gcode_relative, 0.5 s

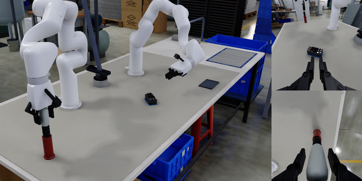R 345 -722 200, 4 0 -100, 1 -100 0, 58. L 451 137 137, -32 -89 -33, -94 34 0, 13. Camera 1234 -1352 788, -52 75 -41, 82 58 2

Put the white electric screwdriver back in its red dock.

T1 G91 G1 X-2.2 Y-0.9 Z50.3
